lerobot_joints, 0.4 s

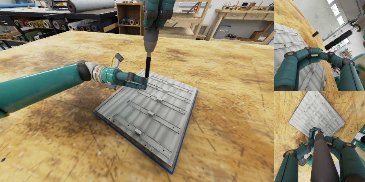R joints 110 29 -81 89 -74 84 56, 408 52 253, -5 1 -100, -90 -43 4, 21, tips 0 -19 143, 12 21 146, -12 18 146. L joints 25 30 -25 80 -53 69 -137, 404 45 95, -4 -100 1, -65 3 76, 0, tips 0 6 128, 12 -4 130, -12 -4 130. Torso joints 480. Base. Head 15 45. Camera 187 21 277, 68 18 -71, 26 -97 0
{"right_j1.pos": 109.7, "right_j2.pos": 29.1, "right_j3.pos": -81.5, "right_j4.pos": 88.8, "right_j5.pos": -73.9, "right_j6.pos": 84.3, "right_j7.pos": 56.1, "right_grip.pos": 17, "right_thumb_x.pos": 0.0, "right_thumb_y.pos": -18.5, "right_thumb_z.pos": 143.5, "right_index_x.pos": 11.5, "right_index_y.pos": 20.6, "right_index_z.pos": 145.6, "right_middle_x.pos": -11.5, "right_middle_y.pos": 18.1, "right_middle_z.pos": 145.7, "left_j1.pos": 25.4, "left_j2.pos": 30.0, "left_j3.pos": -25.0, "left_j4.pos": 80.2, "left_j5.pos": -53.3, "left_j6.pos": 69.1, "left_j7.pos": -137.0, "left_grip.pos": 0, "left_thumb_x.pos": 0.0, "left_thumb_y.pos": 5.5, "left_thumb_z.pos": 128.4, "left_index_x.pos": 11.5, "left_index_y.pos": -4.0, "left_index_z.pos": 129.8, "left_middle_x.pos": -11.5, "left_middle_y.pos": -3.8, "left_middle_z.pos": 129.6, "t1.pos": 480.3, "forward.pos": 0.0, "left.pos": 0.0, "turn_left.pos": 0.0, "pan.pos": 15.1, "tilt.pos": 45.0}

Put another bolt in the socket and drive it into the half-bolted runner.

{"right_j1.pos": 109.2, "right_j2.pos": 29.3, "right_j3.pos": -81.8, "right_j4.pos": 89.1, "right_j5.pos": -74.3, "right_j6.pos": 83.9, "right_j7.pos": 56.0, "right_grip.pos": 4, "right_thumb_x.pos": 0.0, "right_thumb_y.pos": 5.4, "right_thumb_z.pos": 131.5, "right_index_x.pos": 11.5, "right_index_y.pos": -1.4, "right_index_z.pos": 136.6, "right_middle_x.pos": -11.5, "right_middle_y.pos": 2.5, "right_middle_z.pos": 139.7, "left_j1.pos": 25.4, "left_j2.pos": 30.0, "left_j3.pos": -25.1, "left_j4.pos": 80.2, "left_j5.pos": -53.3, "left_j6.pos": 69.1, "left_j7.pos": -137.0, "left_grip.pos": 0, "left_thumb_x.pos": 0.0, "left_thumb_y.pos": 3.7, "left_thumb_z.pos": 127.3, "left_index_x.pos": 11.5, "left_index_y.pos": -2.3, "left_index_z.pos": 128.9, "left_middle_x.pos": -11.5, "left_middle_y.pos": -2.1, "left_middle_z.pos": 128.7, "t1.pos": 480.4, "forward.pos": 0.0, "left.pos": 0.1, "turn_left.pos": 0.0, "pan.pos": 14.9, "tilt.pos": 45.0}
